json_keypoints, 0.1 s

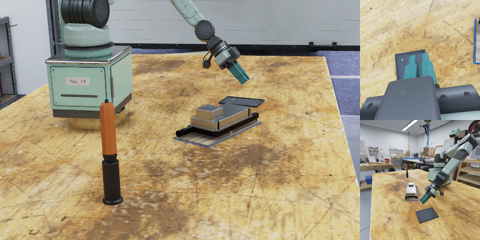R 474 256 100, 65 -14 -75, -23 -97 -2, 11. Camera 637 -1727 570, -19 94 -30, 98 19 -2
{"arm": {"points": [395.6, 273.1, 189.6, 477.4, 271.4, 100.4, 470.1, 241.1, 99.8]}}

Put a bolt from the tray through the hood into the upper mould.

{"arm": {"points": [394.6, 298.5, 160.2, 482.0, 295.5, 76.6, 475.3, 265.1, 76.4]}}
